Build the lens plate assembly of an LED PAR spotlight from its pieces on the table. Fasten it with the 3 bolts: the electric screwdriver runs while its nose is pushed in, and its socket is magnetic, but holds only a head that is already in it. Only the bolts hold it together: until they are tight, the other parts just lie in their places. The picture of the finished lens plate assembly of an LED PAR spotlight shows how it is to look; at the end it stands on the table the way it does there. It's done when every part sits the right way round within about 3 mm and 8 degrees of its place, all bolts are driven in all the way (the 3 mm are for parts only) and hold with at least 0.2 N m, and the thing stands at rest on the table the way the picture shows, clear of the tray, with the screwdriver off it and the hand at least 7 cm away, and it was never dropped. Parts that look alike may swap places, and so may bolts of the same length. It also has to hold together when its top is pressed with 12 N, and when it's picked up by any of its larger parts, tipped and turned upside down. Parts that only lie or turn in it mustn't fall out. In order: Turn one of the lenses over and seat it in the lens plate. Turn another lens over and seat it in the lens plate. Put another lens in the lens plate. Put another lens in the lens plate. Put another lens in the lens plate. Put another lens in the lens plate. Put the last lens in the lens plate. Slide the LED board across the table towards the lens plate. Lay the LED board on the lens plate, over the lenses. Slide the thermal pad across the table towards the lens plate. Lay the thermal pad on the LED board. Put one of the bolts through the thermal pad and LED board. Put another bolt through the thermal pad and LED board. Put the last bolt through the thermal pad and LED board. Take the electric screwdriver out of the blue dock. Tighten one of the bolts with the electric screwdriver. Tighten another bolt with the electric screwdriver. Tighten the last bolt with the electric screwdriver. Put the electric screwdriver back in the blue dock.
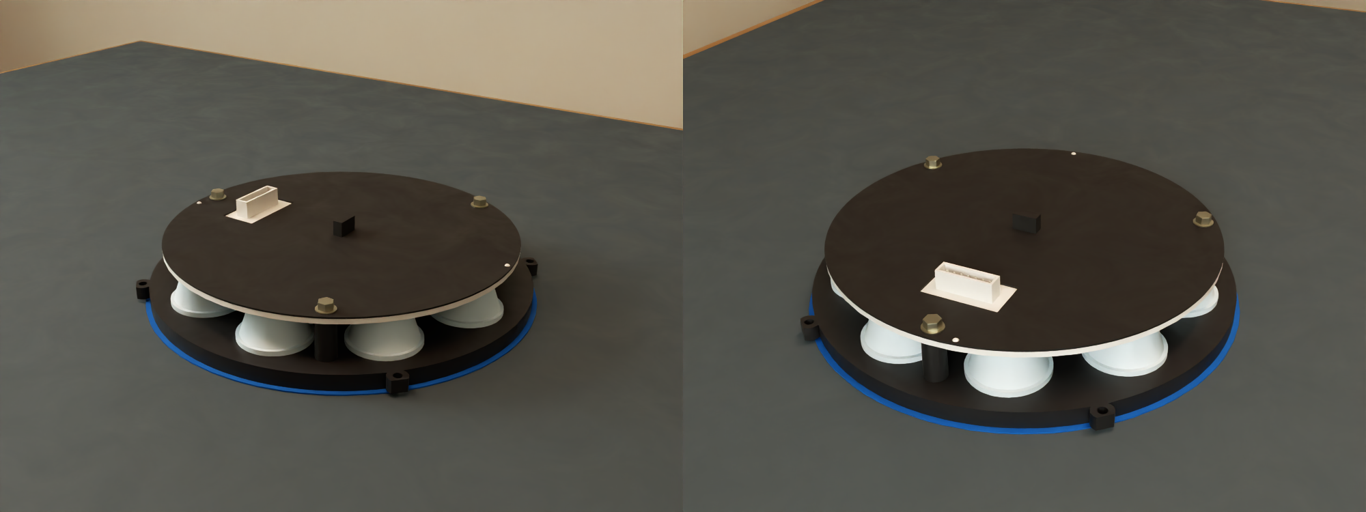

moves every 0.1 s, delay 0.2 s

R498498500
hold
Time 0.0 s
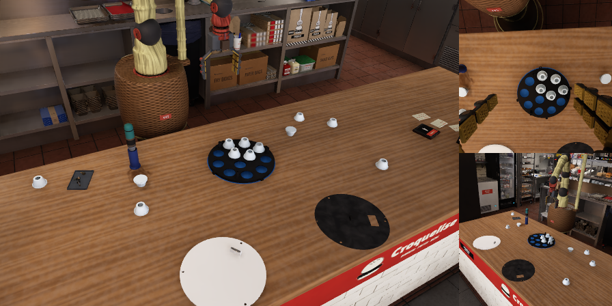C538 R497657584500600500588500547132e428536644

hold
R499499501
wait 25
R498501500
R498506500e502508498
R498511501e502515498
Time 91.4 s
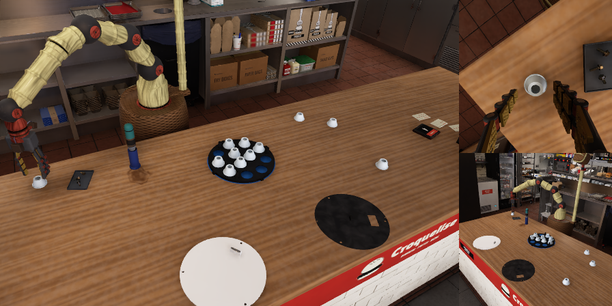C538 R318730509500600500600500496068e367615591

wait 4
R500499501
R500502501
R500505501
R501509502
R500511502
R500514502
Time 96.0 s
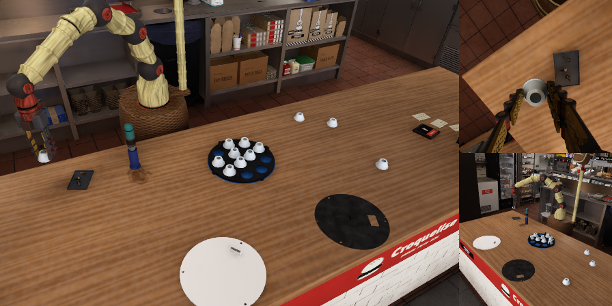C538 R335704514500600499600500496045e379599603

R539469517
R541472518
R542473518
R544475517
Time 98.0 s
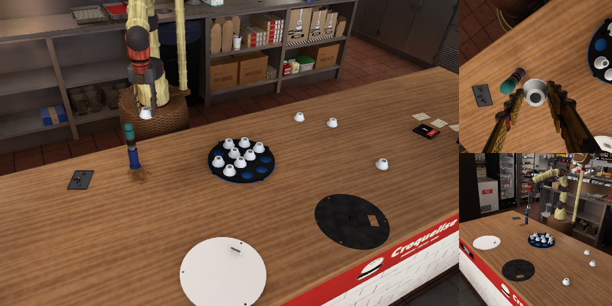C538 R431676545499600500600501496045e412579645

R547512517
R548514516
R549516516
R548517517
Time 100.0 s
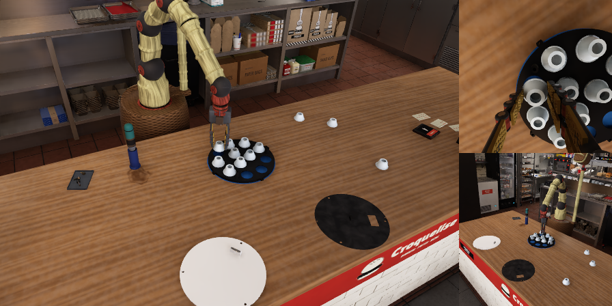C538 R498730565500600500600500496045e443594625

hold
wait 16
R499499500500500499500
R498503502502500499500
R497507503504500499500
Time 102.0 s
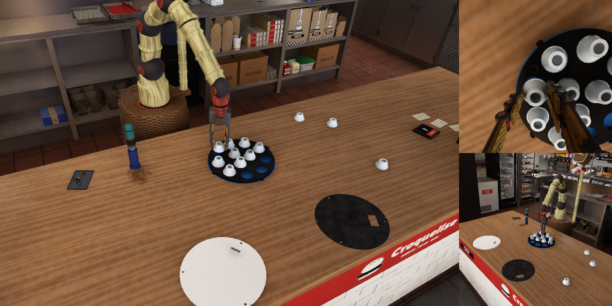C538 R498731565500600500600500496045e443594625

R498510502505500499500
R498509501505500499500
R498507501
R498504500
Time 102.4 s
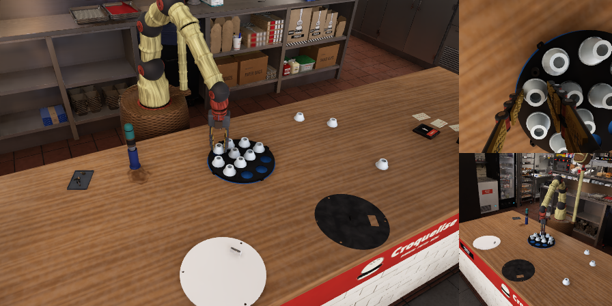C538 R497735565501600506600499496045e444597621

R499500499499500500500
R498500498
R499500497
R499500497499500500500
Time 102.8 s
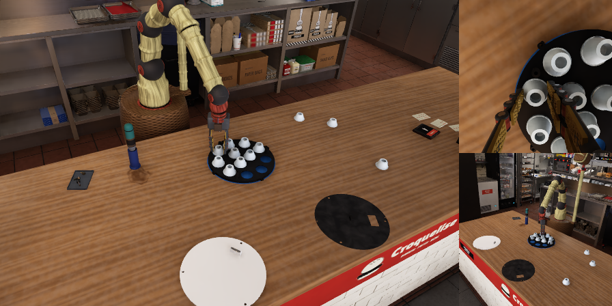C538 R497736565501600507600499496045e445597620

R499500498498500500500
R499500498496500500500
R499501498496500500500
R498501498496500500500
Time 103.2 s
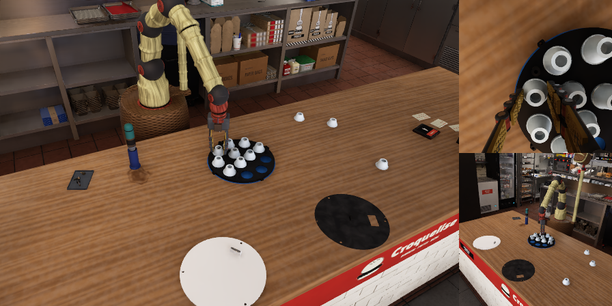C538 R497736565501600505600499496045e445597621

R498502499
R498502499497500501500
R498502500
hold
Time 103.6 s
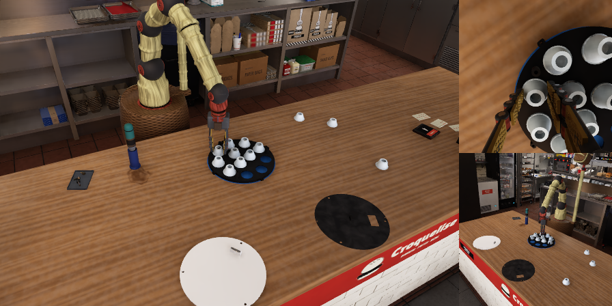C538 R497736565501600501600499495045e444597622

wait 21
R498501500
R498499500
R498497500
R498495501
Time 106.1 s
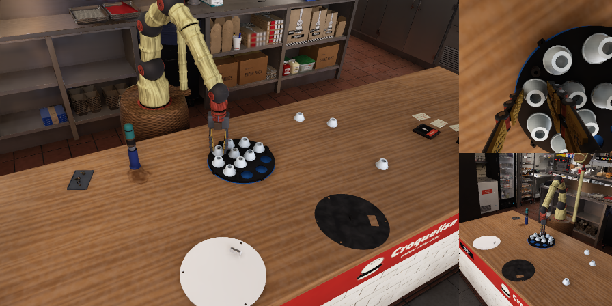C538 R497736565501600501600499495045e444596622

R498493501
R499492501
hold
R500497500
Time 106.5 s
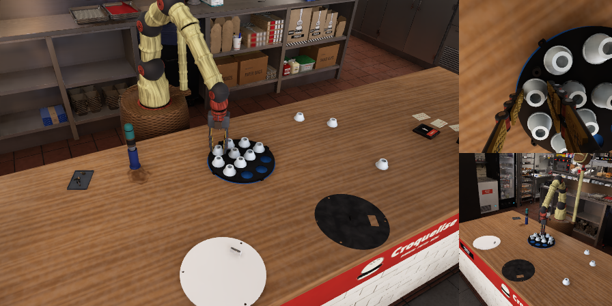C538 R497735565500600500600500496045e443595624

hold
hold
hold
hold
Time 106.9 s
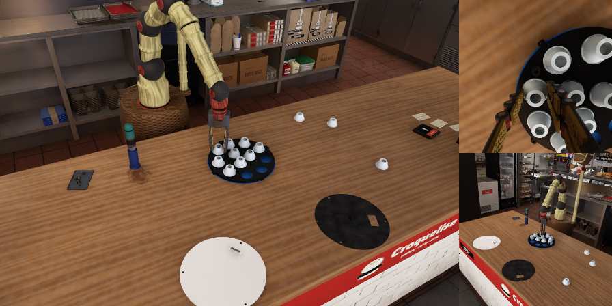C538 R497734565500600500600500496045e444595623

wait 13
R499499501
R499500503501500500500
R499501503
R499502502
R499502500
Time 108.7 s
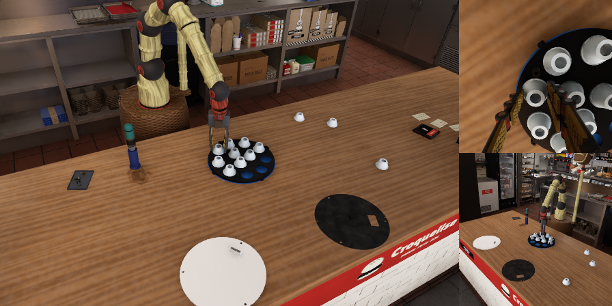C538 R497735566500600501600500496045e444596623

R499501498
R499500497
R499499497499500500500
R499499497498500500500
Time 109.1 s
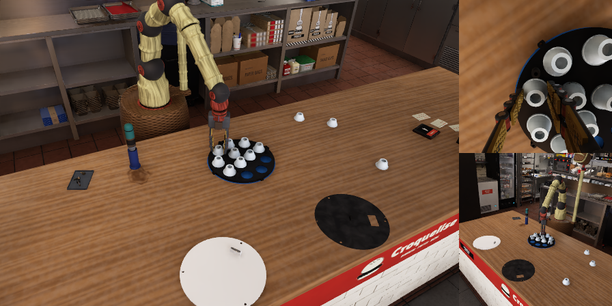C538 R497736565500600501600500496045e444596622

R498499498497500500500
R498500498497500500500
R498500498497500500500
R498501498497500500500
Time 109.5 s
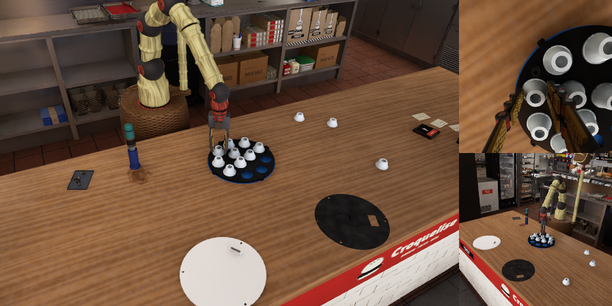C538 R497736565500600498600500495045e444596623

R498501499496500500500
hold
R498501499
R498501499
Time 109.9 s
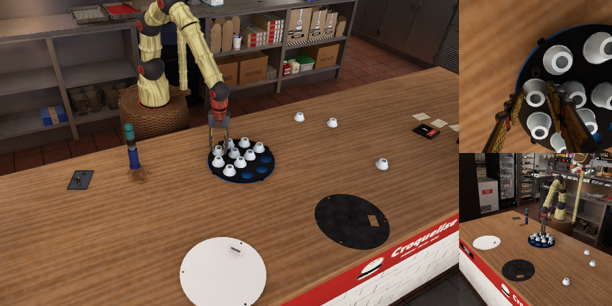C538 R497736565501600495600499495045e444596624

hold
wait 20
R498500500
R498498500
R498495500
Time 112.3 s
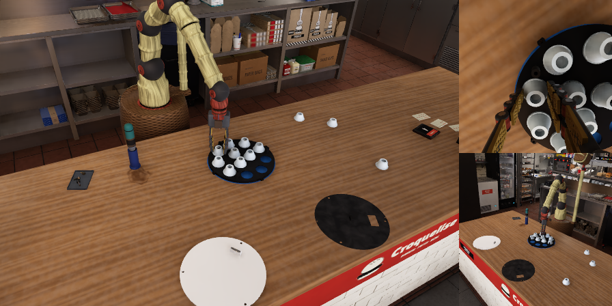C538 R497736565501600495600499495045e444596625

R497493501
R497493501
R498494502
hold
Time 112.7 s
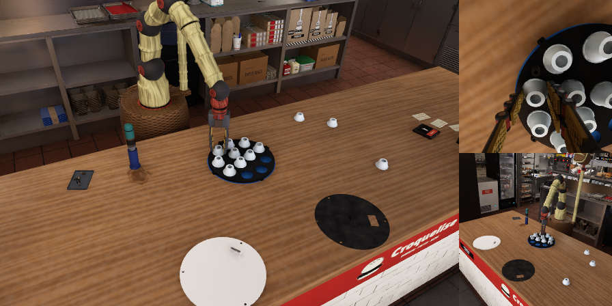C538 R497735565500600495600500495045e443595626

R500497501
hold
hold
hold
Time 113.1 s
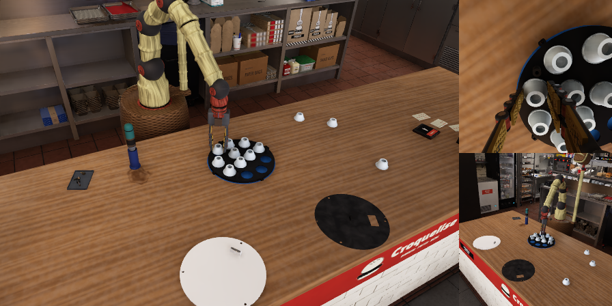C538 R497734565500600495600500495045e443594626

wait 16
R499500502499500500500
R499501503498500500500
R499503503
R499503501
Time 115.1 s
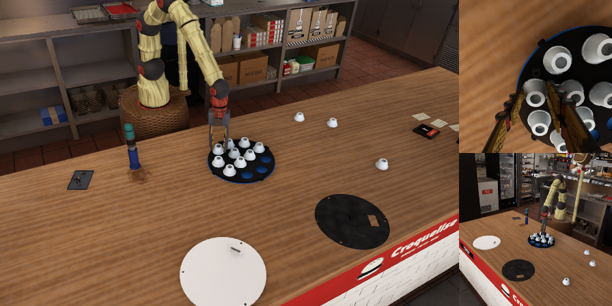C538 R497734566500600493600500495045e443594627

R499502499
R499500498499500500500
R499499497
R499499497
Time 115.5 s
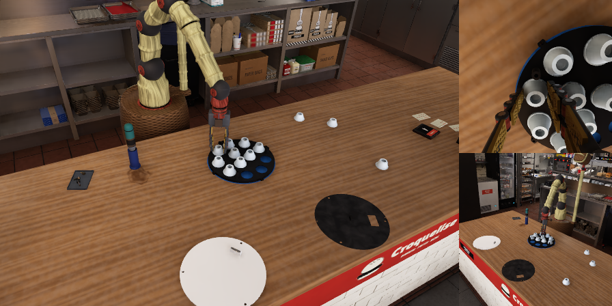C538 R497736566500600493600500495045e444595626

R499499498498500499500
R499500499
R498500500497500500500
R498500499497500500500
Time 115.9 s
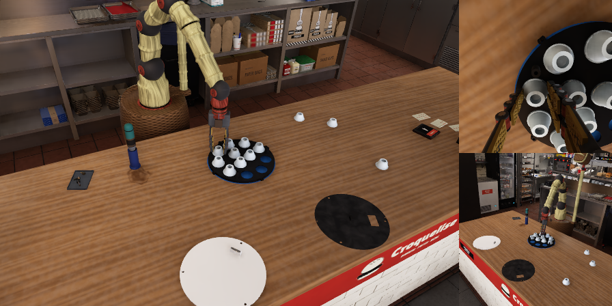C538 R497736565500600490600499495045e443595626

R499500500497500500500
R499499500498500500500
hold
R499499500
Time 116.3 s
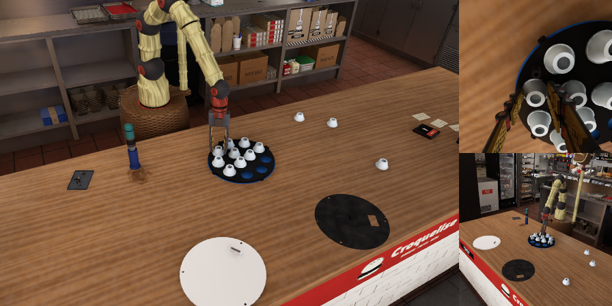C538 R497736565499599486600500495045e444595628

hold
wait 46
R499499500499500500514
R499499500499500500513
hold
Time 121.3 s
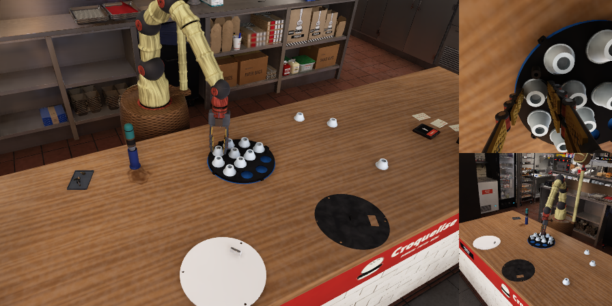C538 R497736565499599486600500495045e444595628

R499499500500500499500
hold
hold
hold
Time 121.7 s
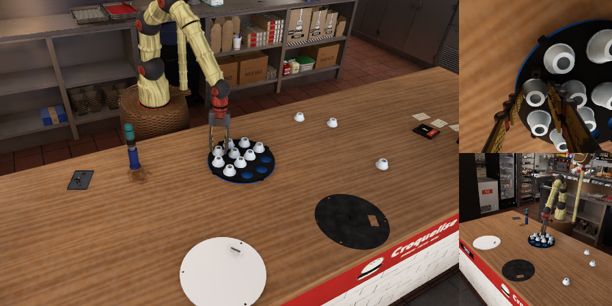C538 R497737565500599486600500495055e443595628

R499496501
R499494501
R500489501
R502485502500500500510
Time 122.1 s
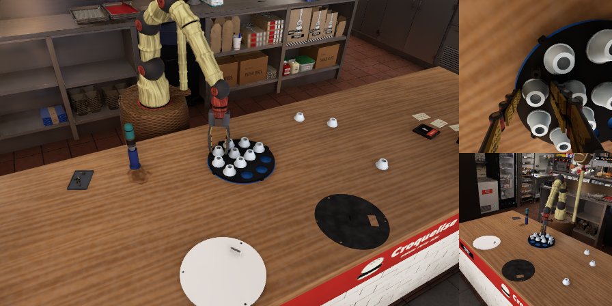C538 R497736565500599486600499495058e443594628

R506482507
R511482514501500500500
R520484521
R530489527502500500500
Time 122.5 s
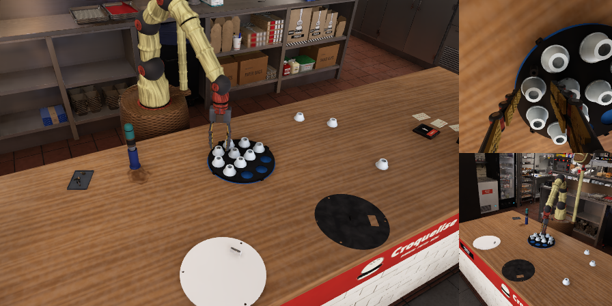C538 R499730567500599486600499496058e442592632

R536494532
R538497534502500500500
R539497534
R540496533502500499500
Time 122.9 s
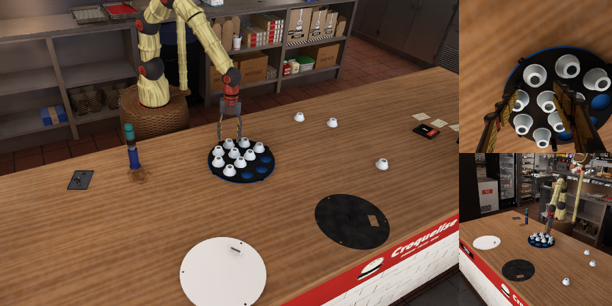C538 R513727578499599487600500495068e448593635

R540496534503500499500
R539497534
R537498534502499499500
R536498533502499499500
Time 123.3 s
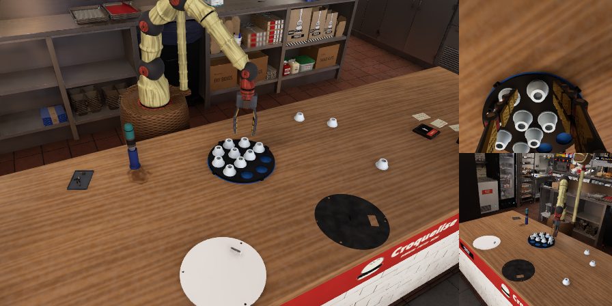C538 R531726592499599490600500495068e457595638

R535499533502500499500
R535499533502500499500
R536499533502500499500
R537499534502500499500
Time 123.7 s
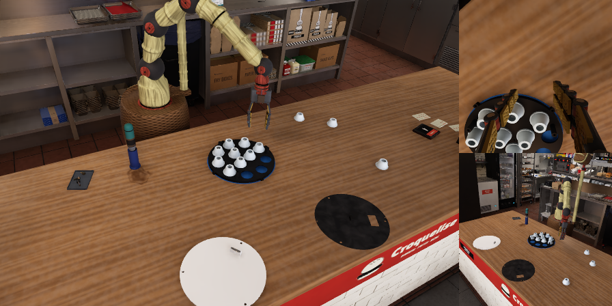C538 R549726607499600492600500496068e466599642

R536500534503500499500
R535500533
R534500531502500499500
R535500531
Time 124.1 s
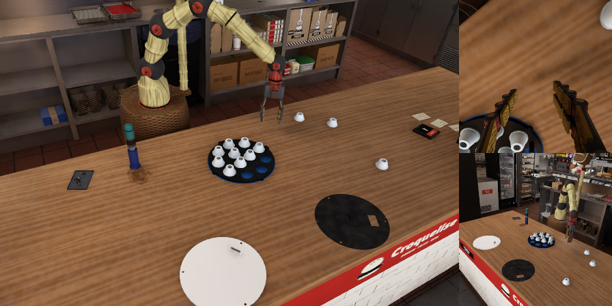C538 R564726619500600494600500496068e477605646

R537499532502500499500
R538499533
R538500533502500499500
R537502533502500499500
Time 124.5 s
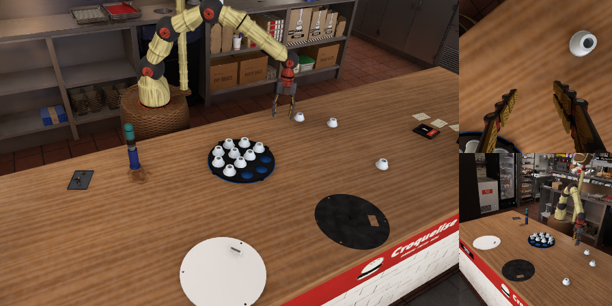C538 R580727632500600496600500496068e488613650

R534503531502500499500
R530503527502499499500
R523502520
R515501514501500499500
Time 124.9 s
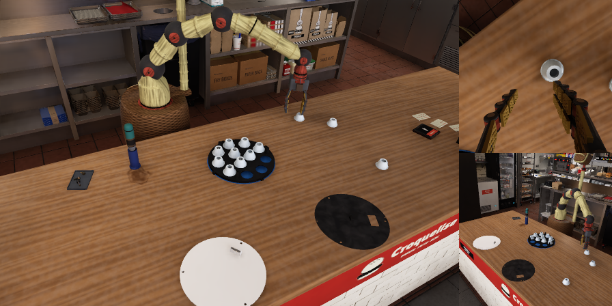C538 R596729645499600499600501496068e499624655

R508500508
hold
hold
hold
